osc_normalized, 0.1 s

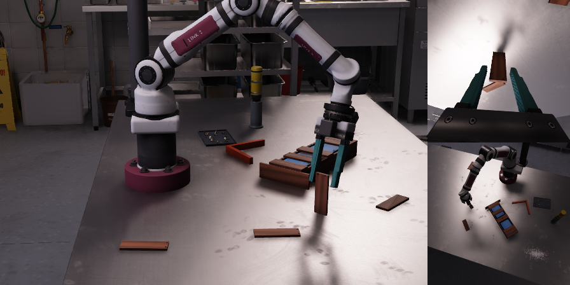R 384 -239 82, -22 -22 -95, 70 -72 0, 46. Camera 49 -1636 621, 6 95 -30, 100 -6 -1

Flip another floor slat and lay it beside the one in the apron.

[-0.009, -0.009, -0.001, 0.093, -0.094, 0.001, -0.16]
